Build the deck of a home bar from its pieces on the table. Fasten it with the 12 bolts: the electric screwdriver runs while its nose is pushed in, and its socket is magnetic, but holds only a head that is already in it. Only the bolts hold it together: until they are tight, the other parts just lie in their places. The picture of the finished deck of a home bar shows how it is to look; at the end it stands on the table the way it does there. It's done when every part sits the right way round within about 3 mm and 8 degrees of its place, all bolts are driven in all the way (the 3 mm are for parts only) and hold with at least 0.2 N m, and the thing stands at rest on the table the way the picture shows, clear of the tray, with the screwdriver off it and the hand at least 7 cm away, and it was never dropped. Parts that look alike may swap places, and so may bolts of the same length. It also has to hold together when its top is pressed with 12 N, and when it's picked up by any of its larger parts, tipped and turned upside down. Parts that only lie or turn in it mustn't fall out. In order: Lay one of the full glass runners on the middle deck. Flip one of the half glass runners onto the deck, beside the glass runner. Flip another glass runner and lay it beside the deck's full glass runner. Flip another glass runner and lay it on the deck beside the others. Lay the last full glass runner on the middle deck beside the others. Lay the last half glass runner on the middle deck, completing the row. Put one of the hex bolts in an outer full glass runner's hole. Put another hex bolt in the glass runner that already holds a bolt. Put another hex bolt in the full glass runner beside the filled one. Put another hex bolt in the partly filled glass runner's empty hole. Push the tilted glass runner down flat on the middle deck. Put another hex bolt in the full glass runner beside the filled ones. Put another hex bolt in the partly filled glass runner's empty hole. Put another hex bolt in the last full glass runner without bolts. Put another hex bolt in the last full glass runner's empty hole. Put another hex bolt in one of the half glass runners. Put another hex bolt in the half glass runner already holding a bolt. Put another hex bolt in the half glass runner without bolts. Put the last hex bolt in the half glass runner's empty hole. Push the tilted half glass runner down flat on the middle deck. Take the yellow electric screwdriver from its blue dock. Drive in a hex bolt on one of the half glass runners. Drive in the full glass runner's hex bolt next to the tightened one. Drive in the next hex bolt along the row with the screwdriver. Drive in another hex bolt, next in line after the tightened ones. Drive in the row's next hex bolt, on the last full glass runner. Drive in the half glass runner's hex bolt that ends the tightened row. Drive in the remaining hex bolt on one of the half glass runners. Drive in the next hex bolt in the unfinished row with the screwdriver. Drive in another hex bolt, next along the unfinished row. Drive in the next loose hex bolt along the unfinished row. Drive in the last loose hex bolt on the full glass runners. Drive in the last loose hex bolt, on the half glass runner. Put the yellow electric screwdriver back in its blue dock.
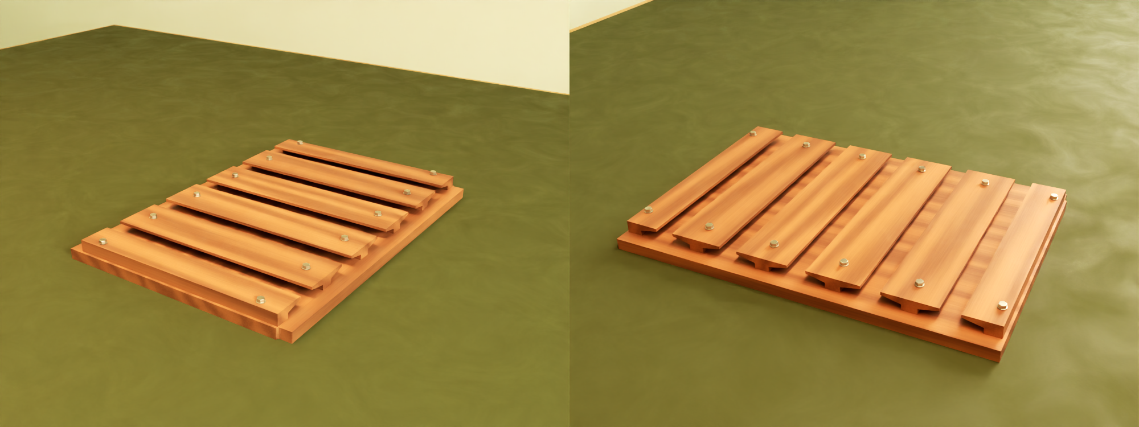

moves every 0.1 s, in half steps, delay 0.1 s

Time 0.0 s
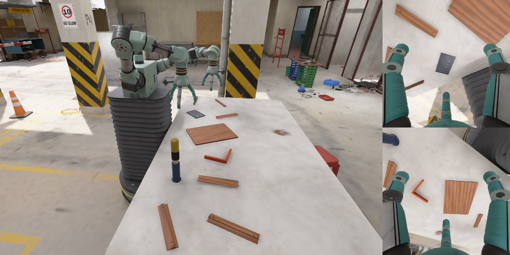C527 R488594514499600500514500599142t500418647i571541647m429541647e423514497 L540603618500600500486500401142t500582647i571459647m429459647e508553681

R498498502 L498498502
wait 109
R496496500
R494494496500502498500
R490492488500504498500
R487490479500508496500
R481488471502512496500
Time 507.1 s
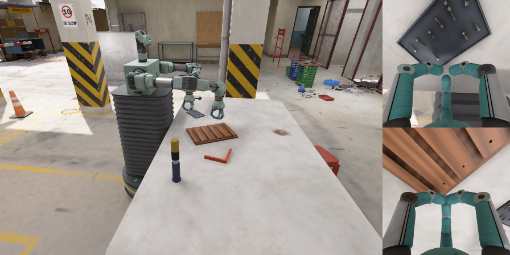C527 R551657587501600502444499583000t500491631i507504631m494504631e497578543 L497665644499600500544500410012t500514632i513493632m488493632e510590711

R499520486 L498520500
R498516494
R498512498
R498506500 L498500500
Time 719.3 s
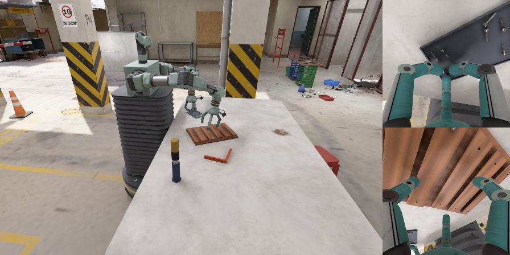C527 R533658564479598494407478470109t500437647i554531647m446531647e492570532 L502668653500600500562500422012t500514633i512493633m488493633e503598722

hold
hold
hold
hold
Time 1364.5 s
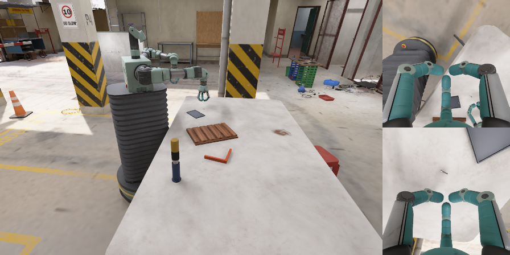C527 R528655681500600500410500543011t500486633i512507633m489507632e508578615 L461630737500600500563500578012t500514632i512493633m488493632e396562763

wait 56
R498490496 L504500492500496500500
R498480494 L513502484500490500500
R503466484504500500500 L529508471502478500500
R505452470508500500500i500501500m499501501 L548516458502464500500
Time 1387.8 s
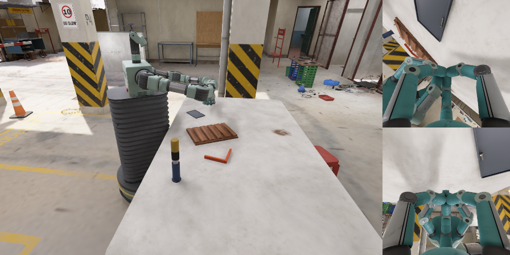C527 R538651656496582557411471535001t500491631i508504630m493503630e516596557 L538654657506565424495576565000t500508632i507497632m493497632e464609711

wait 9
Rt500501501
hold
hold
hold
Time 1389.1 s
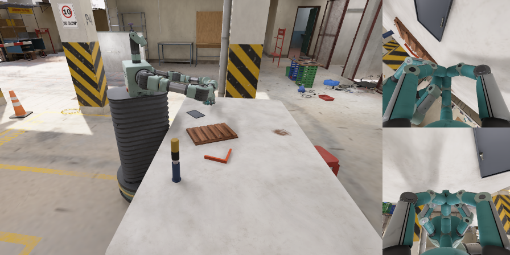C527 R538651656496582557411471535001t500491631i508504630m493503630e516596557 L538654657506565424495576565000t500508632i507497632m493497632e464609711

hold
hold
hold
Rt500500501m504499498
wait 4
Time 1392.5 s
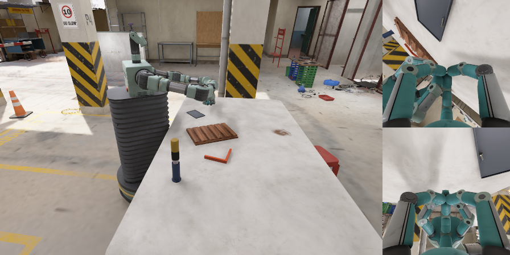C527 R538652656496582557411471535001t500490632i508504630m494503630e516596557 L538654657506565424495576565005t500511633i509496632m490496631e464609711

hold
Rt500501500 L496498500m499497501
L496500502t500502500i502498500m497496501
R496496500 L496502504i503498500
R496494498 L496504504i502499500m497496501
R496492496 L496506506
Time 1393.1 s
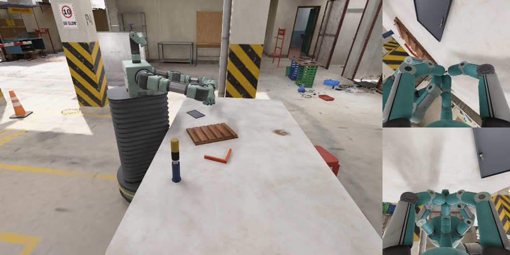C527 R538652656496582557411471534001t500491632i508504630m493503630e516596557 L538655657506565424495576565010t500513633i511494632m488494632e464609710

R498488494 L494506508m499499500
R498484492 L493500516t500501500i500499500m501501500
R498480490 L493494524
R498482490 L493486532i500499501
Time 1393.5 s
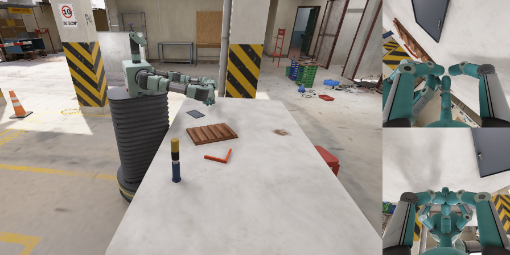C527 R538650655496582557411471535001t500490632i508504630m493503630e516596556 L538656659506565424495576565012t500513632i512494632m487492632e464610710

R498484492 L493482534
R498490490 L493480532
R500492488498500500500 L493478528
R503494480 L493478522
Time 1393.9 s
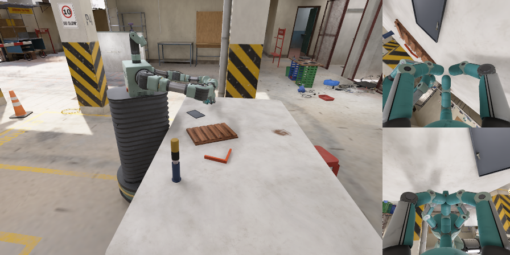C527 R538648654496582557411471534001t500490632i508504630m493503630e516595555 L537654663506565424495576565012t500514633i512493633m488493632e463608713

R507494474496500500500 L495480520
R509496466494500500500 L495484516
R514496460492500500500 L494488510502500500500
R514496452492500500500 L490492500508506498500
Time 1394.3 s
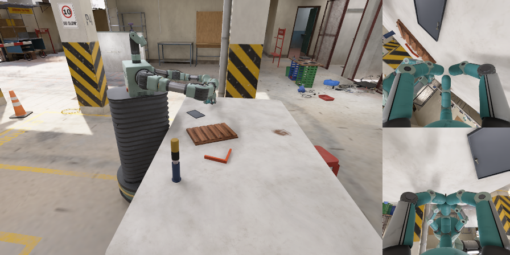C527 R539648650496583555411472535001t500490632i508504630m493503630e515594552 L537651666506565424495576565012t500514633i512493633m488493632e463607715

R518494445490500500500 L486498487514512495500
R518494437490500498500 L479502467528526491500
R523496431488500498500e495478472 L472508449545538486500
R525498427488500498500 L461514428561552480500
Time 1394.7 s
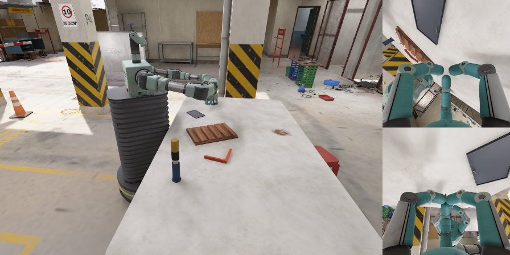C527 R542648642496586551411474536001t500490632i508504630m493503630e515592548 L535652665502571430502570571012t500514633i512493633m488493632e463605715

R527500423486500499500 L451520416575562477500
R529500423486500499500 L448524406581570475500
R529502423486500499500 L446530406583570473500
R529502423486500499500 L451534416575564477500
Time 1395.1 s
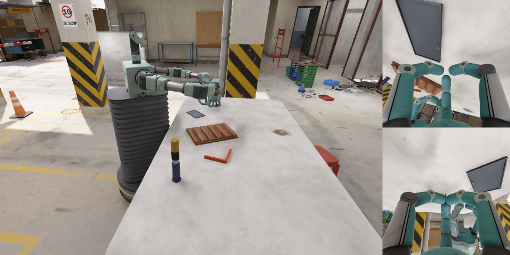C527 R547648630496589545410477538001t500490632i508504630m493503630e513588543 L529656653494592462534538586012t500514633i512493633m488493632e468598709

R525504423486500499500m504500498 L459536430563554478500
R527502425484500499500 L470538451547538486500
R527502425484500497500 L477540469530526489500
R529500427484500497500 L487538485
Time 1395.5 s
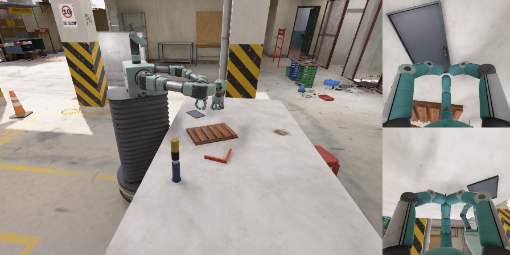C527 R551649618496592539410480540001t500490632i508504630m494503630e512586539 L523662643499600495560505580012t500514633i512493633m488493632e474591696

R529502423486502497500 L492534496
R529502423486500499500 L496526500
R527502423486500499500 L496518500
R527502423486500499500 L496510500
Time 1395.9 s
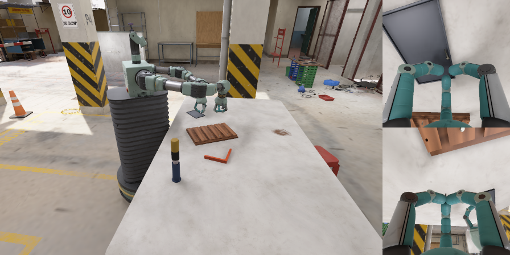C527 R557650605497595531410484541001t500490632i508504630m494503630e510584535 L522668642500600500563500578012t500514633i512493633m488493632e475594692

R525502421486500497500
R527500423486500497500
R529500423486500497500
R529500423484500499500
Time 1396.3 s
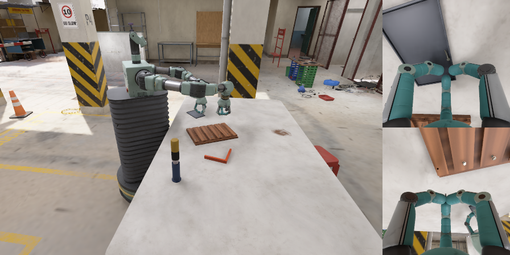C527 R560651594498597525410487542001t500490632i508504630m494503630e509583533 L522668642500600500563500578012t500514633i512493633m488493632e474594692

R529500425486500499500 L498498502
R527500423484500499500
R529500423486500497500
R529500421486500497500m504501498
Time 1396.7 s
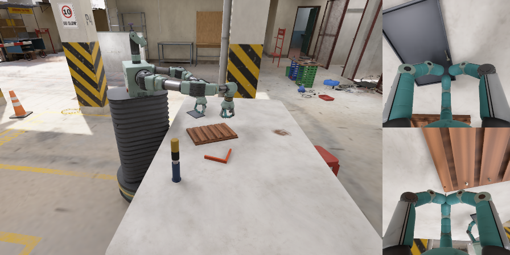C527 R565651582498598518410490543001t500490632i508504630m494503630e509582531 L522669642500600500563500578012t500514633i512493633m488493632e474594692

R527500421486500497500
R527502421486500499500
R525502423486500499500
R525508429486500499500
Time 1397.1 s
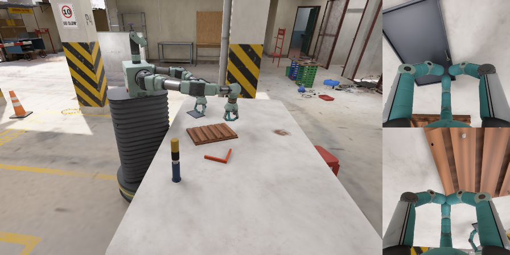C527 R570652570499599511410494543001t500491632i508504630m494503630e508581531 L522669642500600500563500578012t500514633i512493633m488493632e474594692

R524510435486500497500
R522516443488500498500
R520518447490500498500
R516518455492500500500
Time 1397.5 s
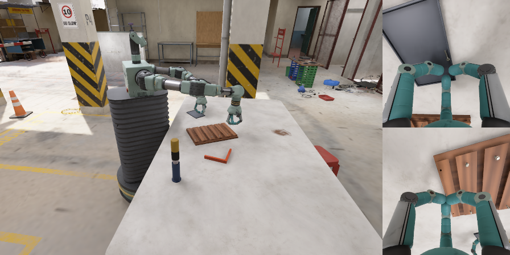C527 R574654559499600505410497544001t500491632i508504630m494503630e509581532 L522669642500600500563500578012t500514633i512493633m488493632e474594692

R514518460492500500500
R509516470
R507516476494500498500
R503516484
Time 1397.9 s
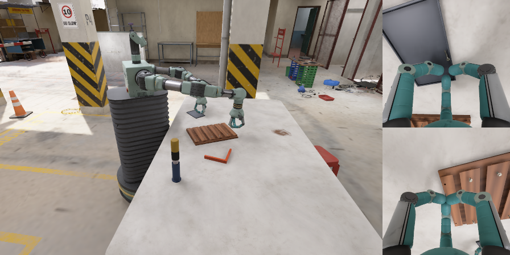C527 R577658553499600502410499544001t500491632i508504630m494503630e510583534 L522669642500600500563500578012t500514633i512493633m488493632e474594692

R500516490
R498512496
R498510500i495497497
hold
